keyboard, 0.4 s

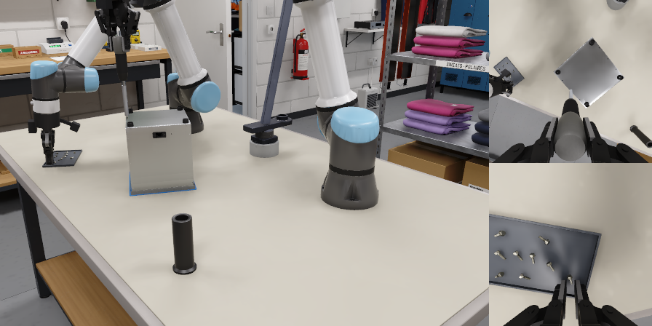R -624 486 1373, -9 100 0, 31 3 -95, 11. L -326 118 1224, -1 100 -1, 88 0 -47, 34. Camera 1275, 0 35 94, 100 0 0

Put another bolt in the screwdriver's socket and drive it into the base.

R> f1 x8 L> f1 x10
